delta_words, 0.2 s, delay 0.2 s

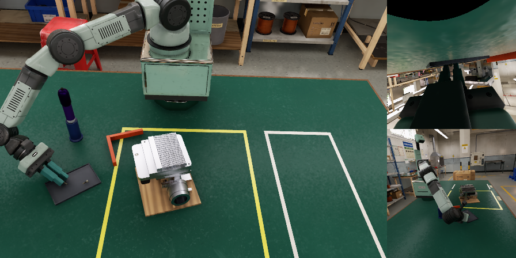R -373 848 626, 78 53 -34, 40 0 92, 12. Camera 869, 3 70 72, 100 -5 0

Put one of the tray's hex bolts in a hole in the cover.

R right 0 close 5
